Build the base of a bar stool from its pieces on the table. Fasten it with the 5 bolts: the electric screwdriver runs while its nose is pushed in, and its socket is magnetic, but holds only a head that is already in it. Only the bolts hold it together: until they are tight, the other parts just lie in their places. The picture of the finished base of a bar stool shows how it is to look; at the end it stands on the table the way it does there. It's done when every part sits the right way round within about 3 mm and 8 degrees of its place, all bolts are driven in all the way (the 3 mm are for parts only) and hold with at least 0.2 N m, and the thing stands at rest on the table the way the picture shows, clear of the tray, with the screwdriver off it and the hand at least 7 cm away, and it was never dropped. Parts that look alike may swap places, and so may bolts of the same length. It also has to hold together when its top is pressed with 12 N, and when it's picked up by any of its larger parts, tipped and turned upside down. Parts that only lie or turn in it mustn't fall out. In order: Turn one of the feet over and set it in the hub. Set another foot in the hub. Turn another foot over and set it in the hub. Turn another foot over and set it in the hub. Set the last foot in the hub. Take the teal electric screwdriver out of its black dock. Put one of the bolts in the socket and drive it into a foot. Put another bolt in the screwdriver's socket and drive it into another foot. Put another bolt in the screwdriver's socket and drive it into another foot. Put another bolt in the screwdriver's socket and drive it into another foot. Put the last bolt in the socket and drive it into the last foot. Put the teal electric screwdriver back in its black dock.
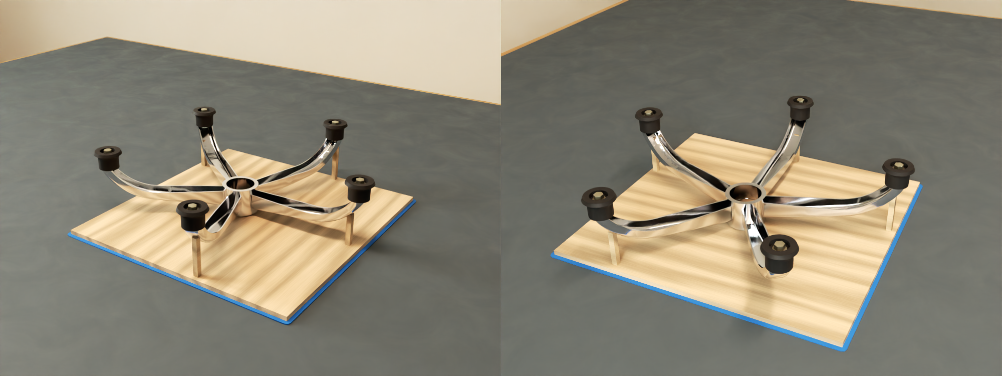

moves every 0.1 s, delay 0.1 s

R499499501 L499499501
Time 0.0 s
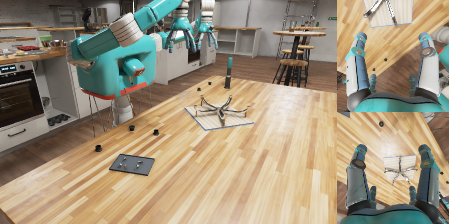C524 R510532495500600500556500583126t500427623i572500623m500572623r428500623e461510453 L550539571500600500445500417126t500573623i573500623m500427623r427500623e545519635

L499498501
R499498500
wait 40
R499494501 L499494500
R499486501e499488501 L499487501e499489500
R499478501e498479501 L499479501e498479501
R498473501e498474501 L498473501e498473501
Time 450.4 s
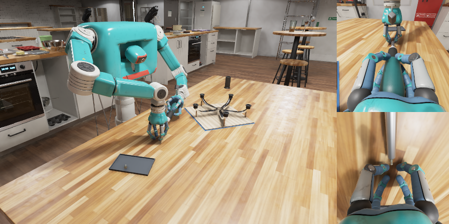C524 R486624460500600500544500410026t500481623i519500623m500520623r481500623e425548429 L502613507468518407429430511025t500516623i515500622m500478622r478500622e516592628

R496489495500503500500 L506490510t498485491i479492487m494533478r532493479
R492483490500508500500 L511484516501500500500t498485492i479492487m494533478r532493479
R486477484500514500500t500494500i506500500m500506500r494500500 L517479521503500500500t498485492i479492487m494533478r532493480
R480473479500521500500t500488500i512500500m500512500r488500500 L525473523505500500500t498485492i479492487m494533478r531493480
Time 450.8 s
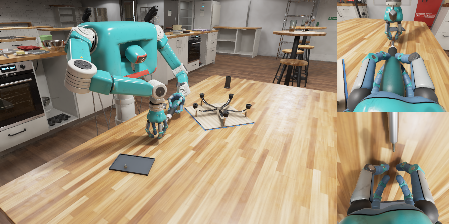C524 R485620458500600500539501408026t500481623i519500623m500520623r480500623e422545427 L505610511468519407429430510025t500516623i515500622m500478622r478500622e519589633

R475473477500526500500 L533470522508500501500t498485492i479492487m494533478r531493480
R472474478500529500500i508500500 L537469520510500501500t498485492i479492487m494533478r532493479
R471476479500531500500 L539470518511499501500t498485492i479492487m494533478r532493479
R471477480500531500500 L540470517512498501500t498485491i479492487m494533478r532493479
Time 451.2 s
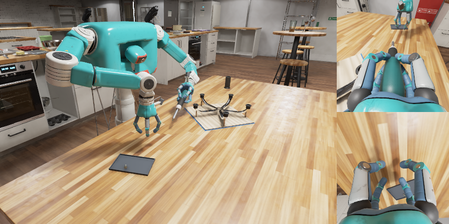C524 R476610449500600500508500400046t500470623i529500623m500529623r471500623e409537423 L516600520468528409430429503025t500516623i515500622m500478622r478500622e533573641

R470477480500531501500 L542470517512498500500t498485492i479492487m494533478r531493480
R468477480500531501500 L543470516512497500500t498485492i479492487m494533478r531493480
R467477479500531500500 L543471516513496500500t498485492i479492487m494533478r532493479
R468478477500531500500 L543472518513495499500t498485492i479492487m494533478r532493479
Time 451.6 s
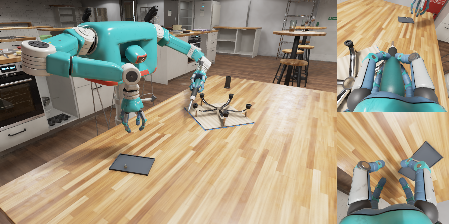C524 R461599439500600500456500410050t500469623i531500623m500532623r469500623e393528421 L537587529471546416431430485024t500516623i515500622m500478622r478500622e542556645

R469479477500531500500 L543473520513494499500t498485491i479492487m494533478r532493479
R471482480500531500500 L542473520513493499500t498485492i479492487m494533478r532493480
R473486484500529501500 L542472519513492499500t498485492i479492487m494533478r532493480
R477491487500525501500 L541473521514491499500t498485492i479492487m494533478r532493479
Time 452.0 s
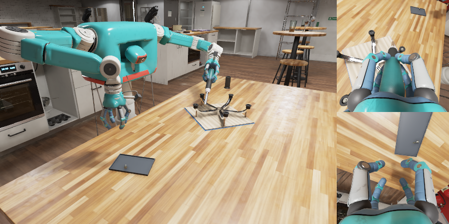C524 R448591429500600500419500441050t500469623i531500623m500532623r469500623e378518424 L557577537479563425432435465024t500516623i515500622m500478622r478500622e546541646

R482495489500520500500 L539473523514489499500t498485492i479492487m494533478r532493479
R489498493500513500500 L539471525515487499500t498485492i479492487m494533478r532493479
R494500496500506500500 L539470527516486499500t498485492i479492487m494533478r532493479
R497500499500502500500 L539473527518484499500t498485492i479492487m494533478r532493479
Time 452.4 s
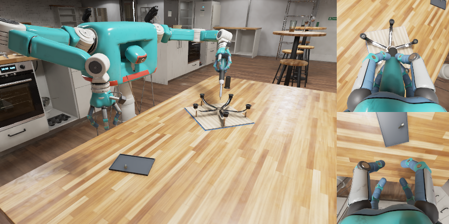C524 R440589424500600500405500468050t500469623i531500623m500532623r469500623e372513427 L575566547491578438439446441024t500516623i515500622m500478622r478500622e549528645

R499499500 L538476527519481499500t498485492i479492487m494533478r532493479
L534478528519479500500t498485492i479492487m494533478r532493479
L530481527519477500500t498485492i479492487m494533478r532493479
L525487522517479501500t498485492i479492487m494533478r532493479
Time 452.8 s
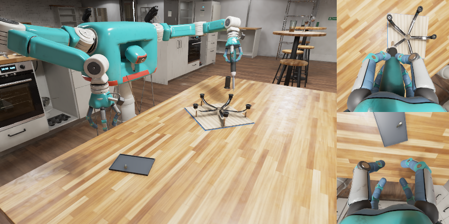C524 R440590424500600500405500470050t500469623i531500623m500532623r469500623e371513427 L592556560505592462460467415024t500516623i515500622m500478622r478500622e550518640

L519493515514483501500t498485492i479492487m494533478r532493479
L511497509509488500500t498485492i479492487m494533478r532493479
L505498505505493500500t498485492i479492487m494533478r532493479
Lt498485492i479492487m494533477r532493479
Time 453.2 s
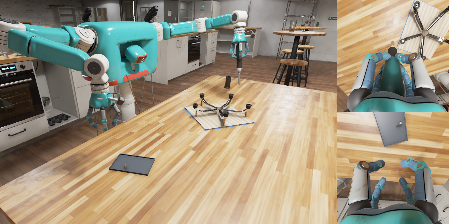C524 R440590424500600500405500470050t500469623i531500623m500532623r469500623e371513427 L601553568510598484484486402024t500516623i515500622m500478622r478500622e552514633

Lt498485492i479492487m494533477r532493479
L498497500500500499500t498485492i479492487m494533478r532493479
Lt498485492i479492487m494533478r532493479
L499497501t498485491i479492487m494533477r532493479
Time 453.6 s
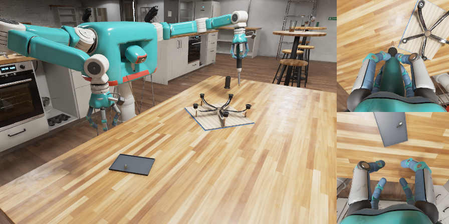C524 R440590424500600500405500470050t500469623i531500623m500532623r469500623e371513427 L601554568511598486487488402024t500516623i515500622m500478622r478500622e552514633

Lt498485491i479492487m494533477r532493479
Lt498485492i479492487m494533478r532493479 B500500499
R496498500500501500500 L499497497500501500500t498485492i479492487m494533478r532493479 B498500492
R489498500500502500500 L499497488500502500500t499485492i479492487m494533478r532493479 B494500479
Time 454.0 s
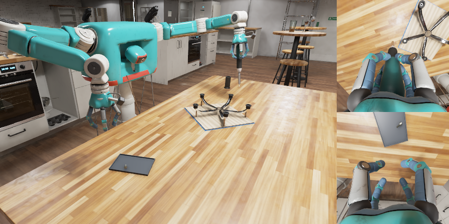C524 R440590424500600500405500470050t500469623i531500623m500532623r469500623e371513427 L602554568511598486487488402024t500516623i515500622m500478622r478500622e552514633

R478498500499504500500 L497496476500504500500t499485492i479492487m494533478r532493479 B491500464
R471499500500505500500 L495496469500505500500t499485492i479492487m494533478r532493479 B488499452
R471499499500506500500 L495497466500506500500t499485491i479492487m494533477r532493478 B485498442
R473499500500505500500 L494498468500505500500t499485491i479492487m494533477r532493478 B483497431
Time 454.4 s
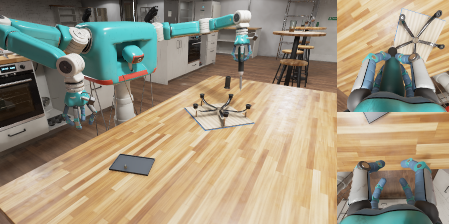C524 R413589428499600500401499486050t500469623i531500623m500532623r469500623e352508439 L597554543508598485471488405024t500516623i515500622m500478622r478500622e556514616

R473498502500505500500 L491497470500505499500t499485491i479492487m494533477r533493478 B482495422
R476498503500504499500 L489497474500504499500t499485492i479492487m494533478r532493479 B482493416
R480498502500503500500 L489497477500503500500t499485492i479492487m494533478r532493479 B482492411
R484499502500503500500 L491497482500503500500t499485492i479492487m494533477r532493479 B483490409
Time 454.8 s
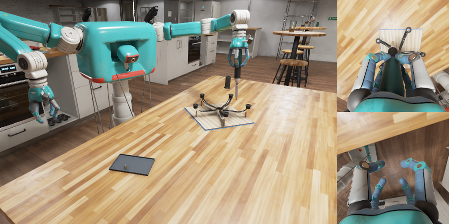C524 R374589441500600500401500511050t500469623i531500623m500532623r469500623e323500468 L580554508505599483448488415024t500516623i515500622m500478622r478500622e556514588

R489499501 L493497490t499485492i479492487m494533477r532493479 B485488413
R497498499500500500500 L497497500t499485491i479492487m494533477r533493478 B487486420
R506498495500498500500 L503498510499498500500t499485491i479492487m494533477r533493478e506496511 B491485431
R513499490500496500500 L509498518499496500500t499485492i479492487m494533478r532493479 B495483444
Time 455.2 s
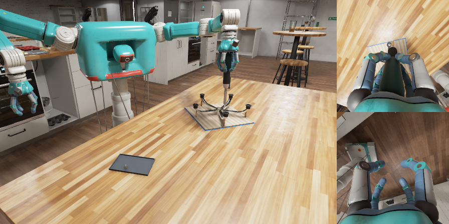C524 R347589458500600500404500529050t500469623i531500623m500532623r469500623e302498496 L562553486501599483433488426024t500516623i515500622m500478622r478500622e552514567

R519499485500495501500 L514497524500495500500t499485492i479492487m494533478r532492480 B499482465
R528498482500493501500 L522498533501493500500t499485492i479492487m494533477r532492479
R531498481500493500500 L523498536500492500500t499485492i479491487m494533477r532493479
R525498485500494500500e510517477 L518497533500493500500t499485492i479491487m494533477r532493479
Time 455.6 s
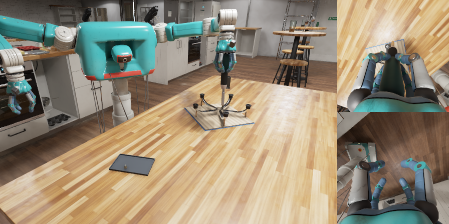C524 R347590458499600501404499528050t500469623i531500623m500532623r469500623e296505503 L562554487502599483434488426024t500516623i515500622m500478622r478500622e556513566

R516498491499496500500 L510495524500496500500t499485492i479491487m494533478r532493479
R509499494499497500500 L505497513500498500500t499485492i479491487m494533478r532492479
R504500497 L503499505t499485492i479491487m494533477r532492479
R501498499 L501497502t499485492i479491487m494533477r532492479
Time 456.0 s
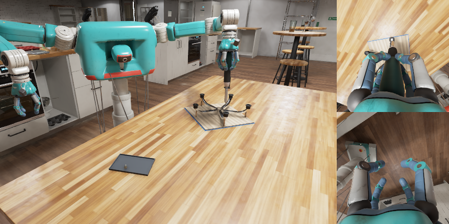C524 R353590454499600500403499523050t500469623i531500623m500532623r469500623e300511495 L566554495503598483438488422024t500516623i515500622m500478622r478500622e561512576

R500498501 Lt499485492i479491487m494533477r532492479
Lt499485491i479491486m494533477r532492478
Lt499485492i479491487m494533478r532492479 B500500500
Lt499485492i479491487m494533478r532492479
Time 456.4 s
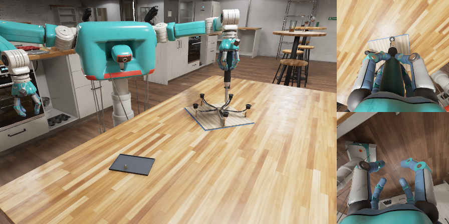C524 R354590454499600500403499523050t500469623i531500623m500532623r469500623e300511495 L566554495503598483438488422024t500516623i515500622m500478622r478500622e561512576

L498497502t499485492i479491487m494533478r532492479
L501500500t499485491i479491487m494533477r532492479
L503503497t499485491i479491487m494533477r532492479
L503502498t499485491i479491487m494533477r532492479
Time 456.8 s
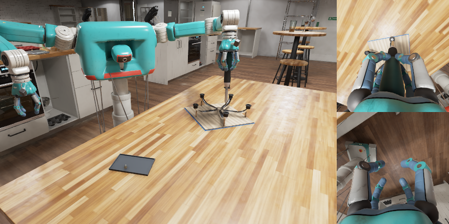C524 R353590454499600500403499523050t500469623i531500623m500532623r469500623e300511496 L566555495503598483438488422024t500516623i515500622m500478622r478500622e561513576

L502500500t499485492i479491487m494533478r532492479
Lt499485492i479491487m494533478r532492479
Lt499485492i479491487m494533478r532492479
Lt499485491i479491487m494533477r532492479
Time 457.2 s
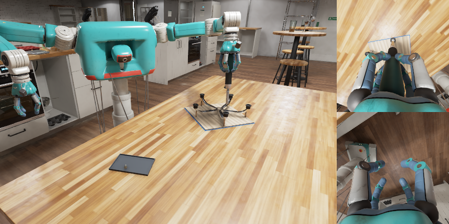C524 R353590454499600500403499523050t500469623i531500623m500532623r469500623e300511495 L567556494503598483438488422024t500516623i515500622m500478622r478500622e560513575

Lt499485491i479491487m495533477r532492479
Lt499485491i479491487m495533477r532492479
Lt499485492i479491487m494533478r532492479
Lt499485492i479491487m495533478r532492479
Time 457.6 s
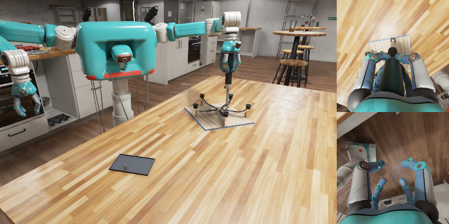C524 R353590454499600500403499523050t500469623i531500623m500532623r469500623e300511495 L567556494503598483438488422024t500516622i515500622m500478622r478500622e561513575

Lt499485492i479491487m495533478r532492479
Lt499485492i479491487m495533477r532492479
L500497501t499485492i479491487m495533477r532492479
Lt499485491i479491487m495533477r532492479
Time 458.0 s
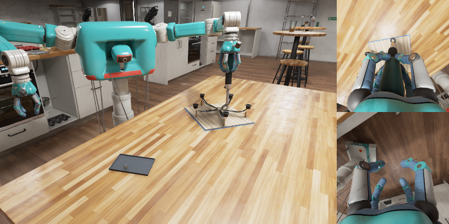C524 R353590454499600500403499523050t500469623i531500623m500532623r469500623e300511495 L567556494503598483438488422024t500516623i515500622m500478622r478500622e561513575

Lt499485492i479491487m495533478r532492479
Lt499485492i479491487m495533478r532492479
Lt499485492i479491487m495533478r532492479
L499498501t499485491i478491487m495533477r532492479
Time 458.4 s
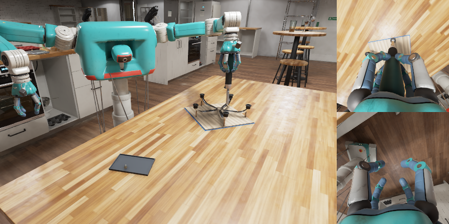C524 R353590454499600500403499523050t500469623i531500623m500532623r469500623e300511495 L568556494503598483438488422024t500516623i515500622m500478622r478500622e561513575

L499499500t499485491i478491487m495533477r532492479
L499501501t499485491i478491486m495533477r532492479
L499502501t499485492i478491487m495533478r532492479
L499503501t499485492i478491487m495533478r532492479
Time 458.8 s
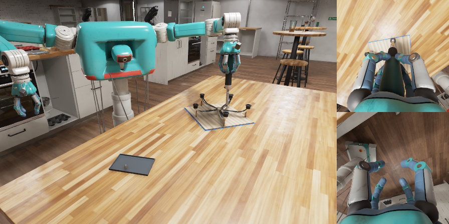C524 R353590454499600500403499523050t500469623i531500623m500532623r469500623e300511495 L567557494503598483438488422024t500516622i515500622m500478622r478500622e561514575

L498503501t499485492i478491487m495533478r532492479
L499503501t499485491i478491486m495533477r532492479
L500502501t499485491i478491486m495533477r532492479
L500502501t499485491i478491486m495533477r532492479
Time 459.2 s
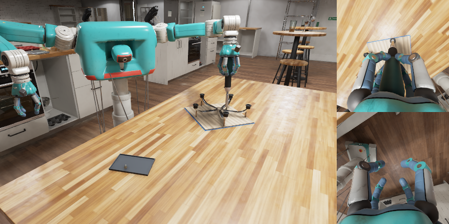C524 R353590454499600500403499523050t500469623i531500623m500532623r469500623e300511495 L567560494503598483438488422024t500516622i515500622m500478622r478500622e561515575

L499501501t499485492i478491487m495533478r532492479
L499502501t499485492i478491487m495533478r532492479
L499502501t499485492i478491487m495533478r532492479
L499503500t499485491i478491486m495533477r532492479
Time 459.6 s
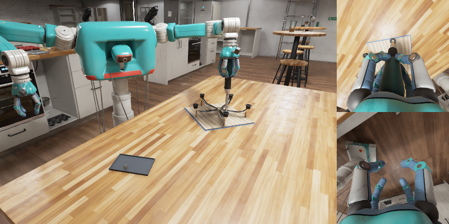C524 R353590454499600500403499523050t500469623i531500623m500532623r469500623e300511495 L567562494503598483438488422024t500516623i515500622m500478622r478500622e561516575

L499503500t499485491i478491486m495533477r532492479
L500503500t499485491i478491486m495533477r532492479
L501502501t499485492i478491487m495533478r532492479
L499497501t499485492i478491487m495533478r532492479
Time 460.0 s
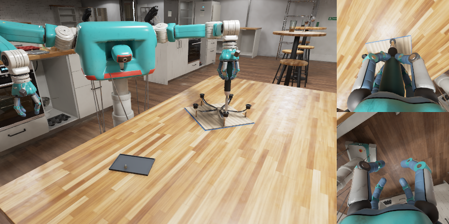C524 R353590454499600500403499523050t500469623i531500623m500532623r469500623e300511495 L567564494503598483438488422024t500515622i515500622m500478622r478500622e561517575

L500497501t499485492i478491487m495533478r532492479
Lt499485491i478491486m495533478r532492479
Lt499485491i478491486m495533477r532492479
Lt499485491i478491486m495533477r532492479
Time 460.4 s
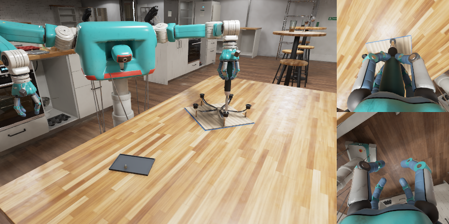C524 R353590454499600500403499523050t500469623i531500623m500532623r469500623e300511495 L567564494503598483438488422024t500516622i515500622m500478622r478500622e561517575

Lt499485491i478491486m495533478r532492479
Lt499485491i478491486m495533478r532492479
Lt499485491i478491486m495533478r532492479
Lt499485491i478491486m495533477r532492479
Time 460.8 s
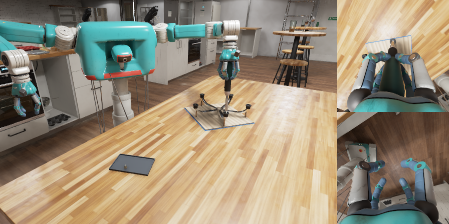C524 R353590454499600500403499523050t500469623i531500623m500532623r469500623e300511495 L567564494503598483438488422024t500516622i515500622m500478622r478500622e561517575

Lt499485491i478491486m495533477r532492479
Lt499485491i478491486m495533477r532492479
Lt499485491i478491486m495533478r532492479
Lt499485491i478491486m495533478r532492479
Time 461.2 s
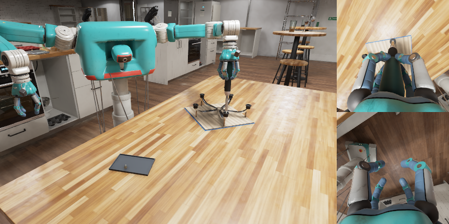C524 R353590454499600500403499523050t500469623i531500623m500532623r469500623e300511495 L567564494503598483438488422024t500516622i515500622m500478622r478500622e561517575

L500498502t499485492i478491486m495533478r532492479
L499498502t499485491i478491486m495533477r532492479
L499498502t499485491i478491486m495533477r532492479
L499498502t499485491i478491486m495533477r532492479
